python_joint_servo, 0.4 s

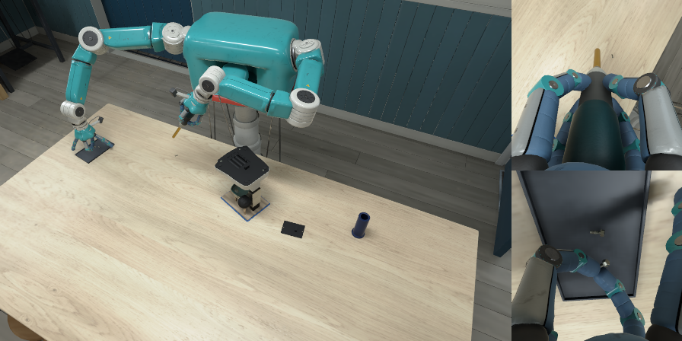R joints 63 85 -110 77 -65 43 150, 365 -617 22, 0 1 -100, 92 39 0, 0, tips 0 -6 111, 84 0 118, 0 5 111, -84 0 117. L joints 86 28 -60 104 -90 67 -18, 376 -93 318, 0 -57 -82, -34 -77 53, 23, tips 0 17 123, 16 0 123, 0 -19 122, -18 0 122. Torso joints 461. Base. Camera 1212 430 1079, -64 -21 -74, -29 96 -1
right.servo_j([1.106, 1.489, -1.916, 1.350, -1.143, 0.743, 2.623])
right.gripper.move(0.000)
right.move_thumb(0.000, -0.006, 0.111)
right.move_index(0.084, 0.000, 0.118)
right.move_middle(0.000, 0.005, 0.111)
right.move_ring(-0.084, 0.000, 0.117)
left.servo_j([1.500, 0.487, -1.049, 1.810, -1.576, 1.174, -0.311])
left.gripper.move(0.023)
left.move_thumb(0.000, 0.017, 0.123)
left.move_index(0.016, 0.000, 0.123)
left.move_middle(0.000, -0.019, 0.122)
left.move_ring(-0.018, 0.000, 0.122)
torso.move(0.461)
base.move(0.000, 0.000, 0.000)

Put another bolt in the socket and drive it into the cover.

right.servo_j([1.170, 1.575, -1.856, 1.556, -1.051, 0.812, 2.693])
right.move_thumb(0.000, 0.003, 0.104)
right.move_index(0.077, 0.000, 0.121)
right.move_middle(0.000, -0.009, 0.099)
right.move_ring(-0.078, 0.000, 0.120)
left.servo_j([1.500, 0.487, -1.048, 1.810, -1.574, 1.174, -0.311])
left.gripper.move(0.008)
left.move_thumb(0.000, -0.004, 0.110)
left.move_index(-0.015, -0.008, 0.101)
left.move_middle(0.000, 0.014, 0.099)
left.move_ring(0.011, -0.008, 0.103)
